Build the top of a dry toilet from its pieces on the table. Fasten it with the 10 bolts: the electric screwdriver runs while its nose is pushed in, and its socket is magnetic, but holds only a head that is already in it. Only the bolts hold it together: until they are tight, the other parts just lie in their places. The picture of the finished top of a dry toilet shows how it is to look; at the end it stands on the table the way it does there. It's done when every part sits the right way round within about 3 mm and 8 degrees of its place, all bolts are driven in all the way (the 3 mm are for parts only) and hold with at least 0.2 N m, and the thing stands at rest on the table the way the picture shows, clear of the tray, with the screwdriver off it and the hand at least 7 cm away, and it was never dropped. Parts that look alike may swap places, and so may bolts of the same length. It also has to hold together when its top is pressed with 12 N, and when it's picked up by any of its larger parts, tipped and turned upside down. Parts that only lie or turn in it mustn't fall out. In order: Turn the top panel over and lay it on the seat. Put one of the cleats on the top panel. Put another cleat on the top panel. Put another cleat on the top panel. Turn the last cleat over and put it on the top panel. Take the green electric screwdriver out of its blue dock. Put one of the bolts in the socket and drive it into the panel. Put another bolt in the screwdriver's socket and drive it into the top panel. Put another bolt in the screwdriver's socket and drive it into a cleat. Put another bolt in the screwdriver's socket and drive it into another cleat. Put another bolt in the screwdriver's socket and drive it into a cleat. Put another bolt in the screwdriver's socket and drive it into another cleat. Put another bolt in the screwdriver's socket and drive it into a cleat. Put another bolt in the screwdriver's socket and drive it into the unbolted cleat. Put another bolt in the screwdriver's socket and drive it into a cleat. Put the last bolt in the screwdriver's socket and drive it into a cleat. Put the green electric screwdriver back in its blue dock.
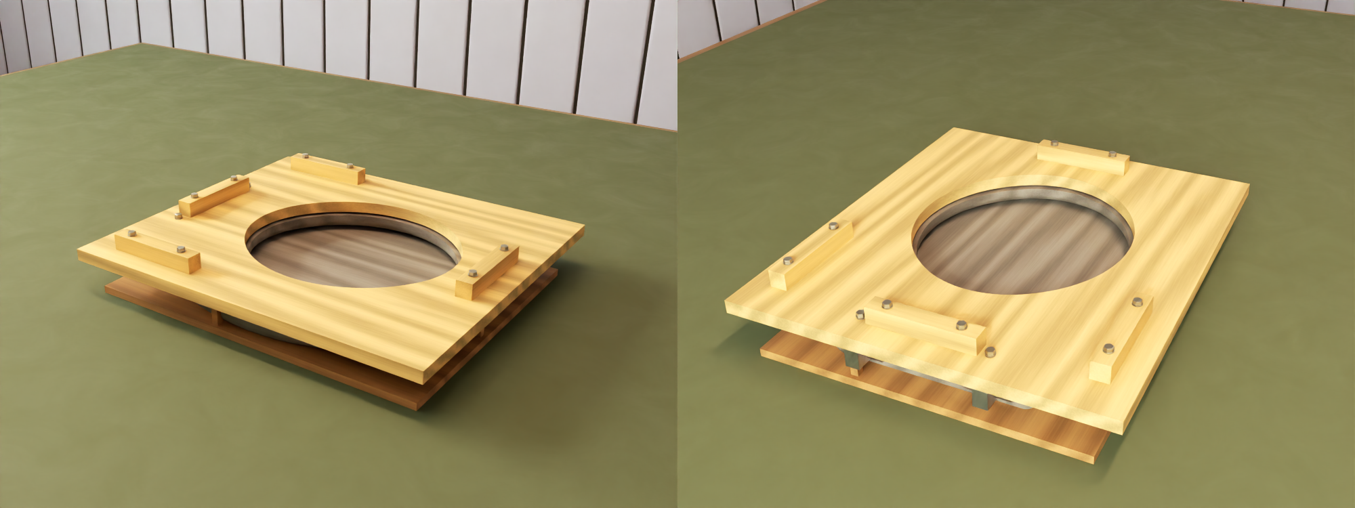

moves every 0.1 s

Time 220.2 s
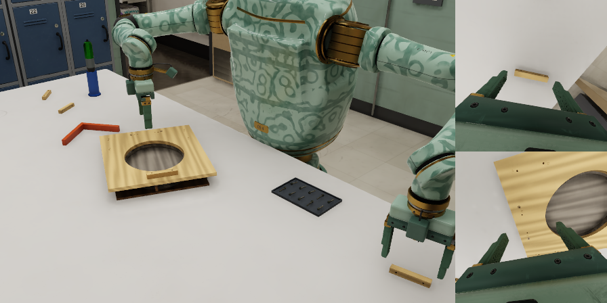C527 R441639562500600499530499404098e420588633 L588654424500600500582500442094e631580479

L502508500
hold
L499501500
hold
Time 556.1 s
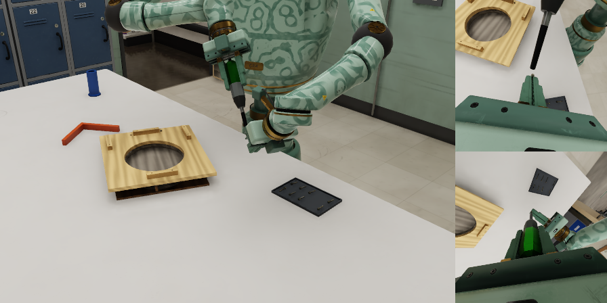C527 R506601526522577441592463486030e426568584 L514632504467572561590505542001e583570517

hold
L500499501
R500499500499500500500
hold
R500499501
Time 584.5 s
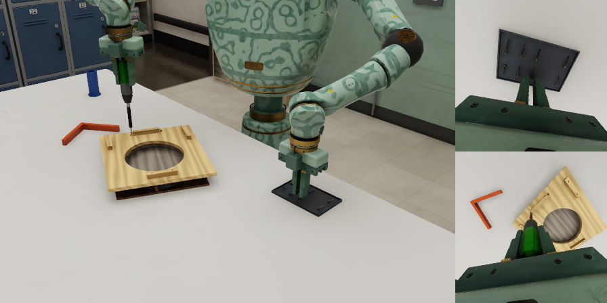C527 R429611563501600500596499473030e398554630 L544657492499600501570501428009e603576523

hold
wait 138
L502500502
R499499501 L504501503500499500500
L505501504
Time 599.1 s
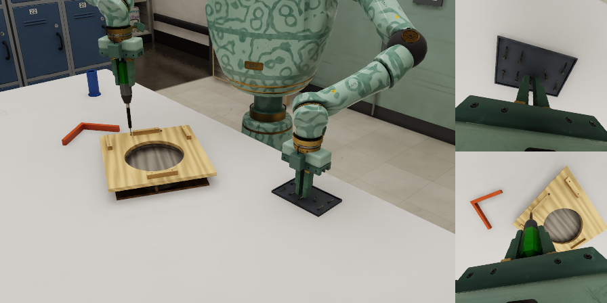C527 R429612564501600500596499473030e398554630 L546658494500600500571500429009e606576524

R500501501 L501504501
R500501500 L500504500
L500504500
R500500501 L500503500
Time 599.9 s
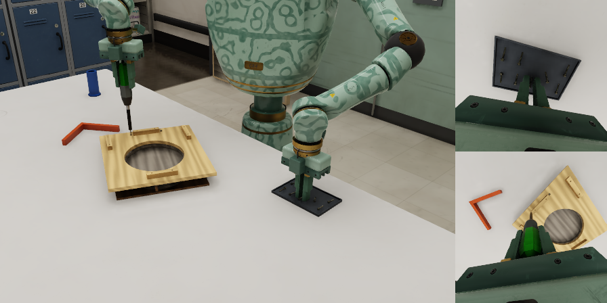C527 R429613564501600500596499473030e398555630 L546661494500600500571500429009e605577524

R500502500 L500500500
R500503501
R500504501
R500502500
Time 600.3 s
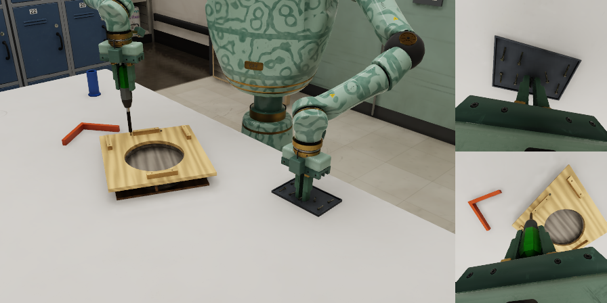C527 R428615564501600500596499473030e399555630 L546661494500600500571500429009e605577524

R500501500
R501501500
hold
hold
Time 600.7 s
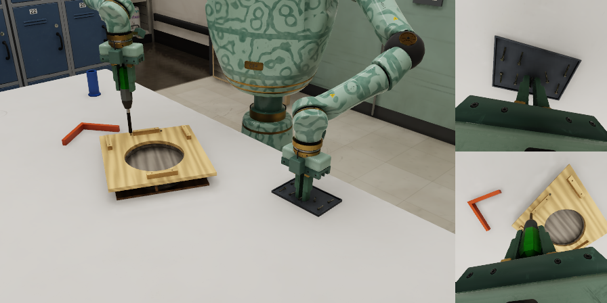C527 R429616564500600500596500473030e399556630 L546661494500600500571500429009e605577524

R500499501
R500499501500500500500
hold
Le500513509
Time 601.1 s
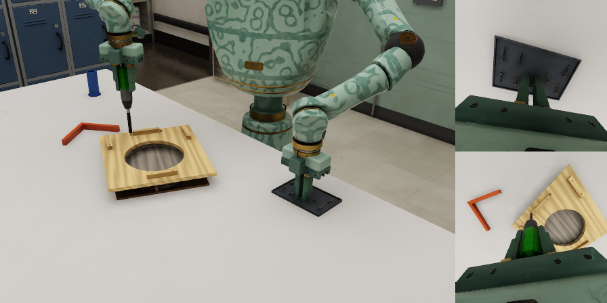C527 R429616564500600500596499473030e399556630 L546661494500600500571500429009e605577524

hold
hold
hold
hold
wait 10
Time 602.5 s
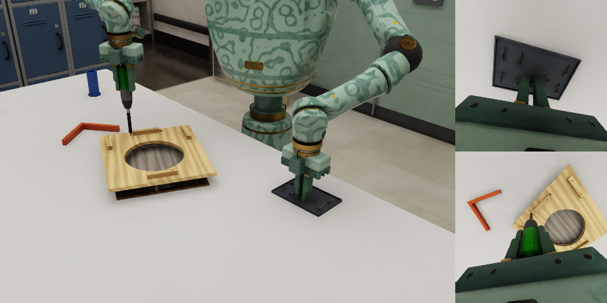C527 R429616564501600500596499473030e399556630 L546661494500600500571500429009e605580526

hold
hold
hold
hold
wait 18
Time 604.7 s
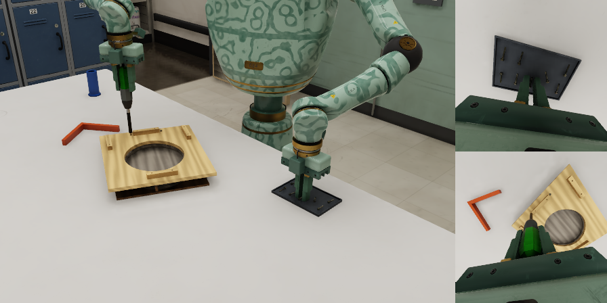C527 R429616564501600500596499473030e399556630 L546661494500600500571500429009e605580526

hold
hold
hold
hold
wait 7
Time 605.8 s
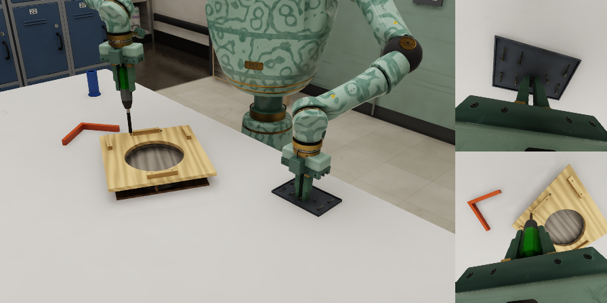C527 R429616564501600500596499473030e399556630 L546661494500600500571500429009e605580526

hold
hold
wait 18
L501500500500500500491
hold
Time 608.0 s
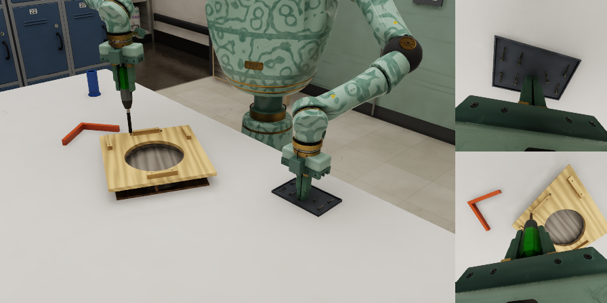C527 R429616564501600500596499473030e399556630 L546661494500600500571500429001e605580526

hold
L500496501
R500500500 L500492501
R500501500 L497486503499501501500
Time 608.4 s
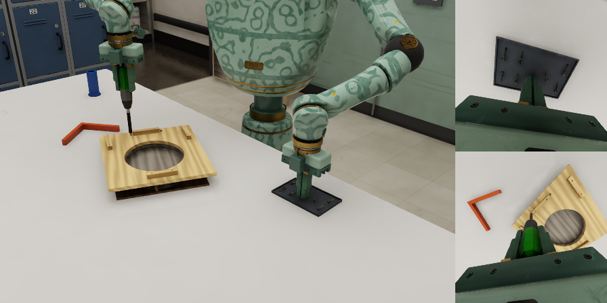C527 R429616564501600500596499473030e399556630 L546659494500600500571500429001e606580526

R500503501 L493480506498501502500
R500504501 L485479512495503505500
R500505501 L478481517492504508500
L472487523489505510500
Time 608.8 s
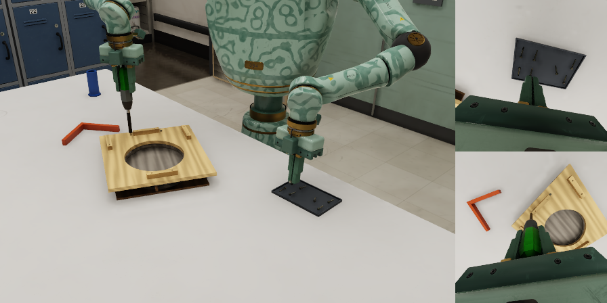C527 R429617564501600500596499473030e399556630 L540652499493599493568500427001e610578527

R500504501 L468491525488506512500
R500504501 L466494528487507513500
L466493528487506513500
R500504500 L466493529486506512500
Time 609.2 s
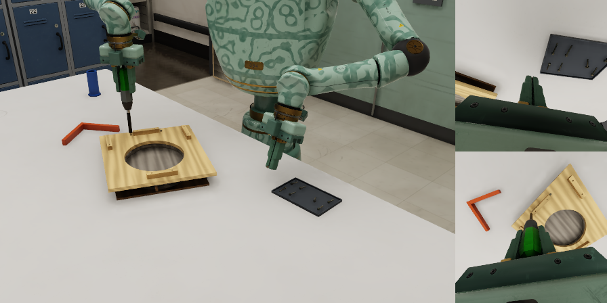C527 R429617564500600500596499473030e399556630 L527648510475594477562497421001e611583531

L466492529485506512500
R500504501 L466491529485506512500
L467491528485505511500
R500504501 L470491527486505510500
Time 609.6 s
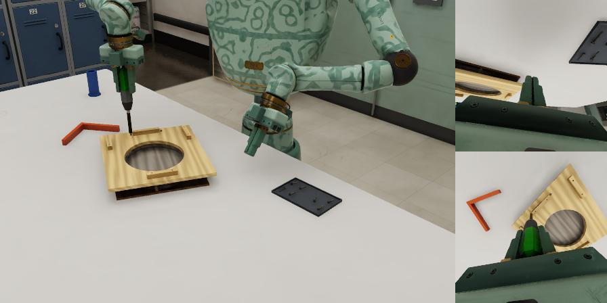C527 R429617564500600500596500473030e399556630 L512645523456580460556489418001e608592538

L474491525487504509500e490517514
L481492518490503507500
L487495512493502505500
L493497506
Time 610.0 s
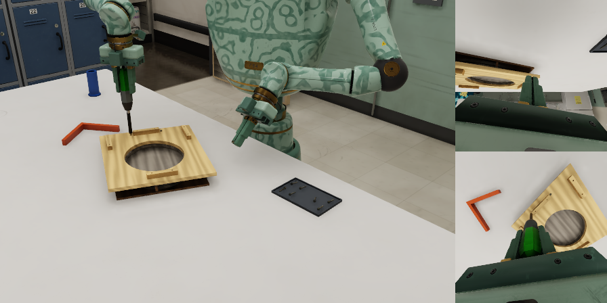C527 R429617564500600500596500473030e399556630 L505642530447570452553484417001e605597543

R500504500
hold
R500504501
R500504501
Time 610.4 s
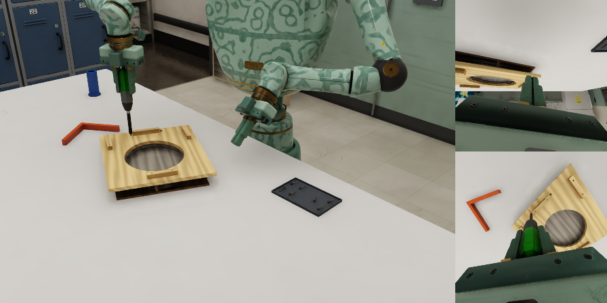C527 R429617564500600500596500473030e399556630 L505642530447570452553484417001e605598543

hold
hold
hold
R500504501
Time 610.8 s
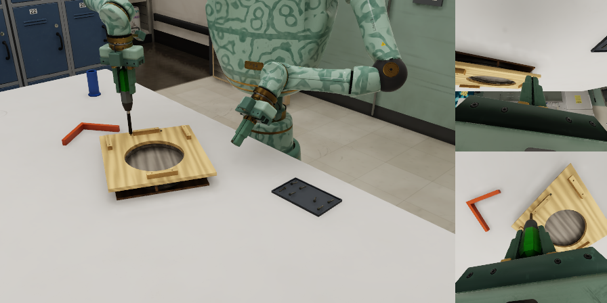C527 R429618564500600500596500473030e399557630 L505642530447570452553484417001e605598543

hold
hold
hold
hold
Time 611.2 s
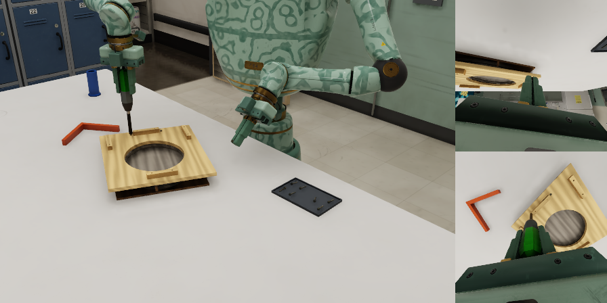C527 R429618564500600500596500473030e399557630 L505642530447570452553484417001e605598543

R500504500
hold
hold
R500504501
